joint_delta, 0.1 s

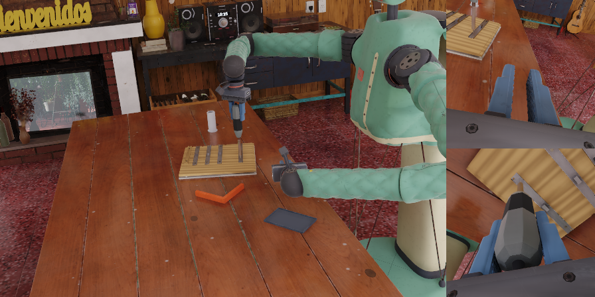R joints 88 48 -86 123 90 -93 30, 631 -146 972, 0 0 -100, 70 -71 0, 34. L joints 50 74 -72 121 -21 52 -99, 547 219 911, -17 -97 -15, -99 17 1, 15. Torso joints 625. Camera 1000 1741 1659, -14 -91 -39, -98 19 -8

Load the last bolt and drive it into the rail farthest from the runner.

R497500499500495502500466
